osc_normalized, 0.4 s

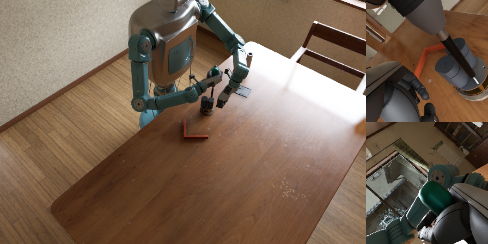R 397 6 1017, -49 87 8, 87 49 7, 0, tips 11 39 123, 18 44 122, 6 42 75. L 510 -59 844, 0 1 -100, 0 100 1, 1, tips 17 -35 107, 18 -59 108, 7 -44 74. Base. Camera 1016 -998 2031, -40 47 -79, 76 65 1

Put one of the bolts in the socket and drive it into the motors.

[0.004, 0.000, -0.024, 0.000, 0.000, 0.000, 1.00, 0.000, 0.000, 0.000, 0.000, 0.000, 0.000, 0.000, 0.000, 0.000, 0.000, 0.000, 0.000, 0.000, 0.000, 0.000, 0.97, 0.000, 0.000, 0.000, 0.000, 0.000, 0.000, 0.000, 0.000, 0.000, 0.000, 0.000, 0.000]
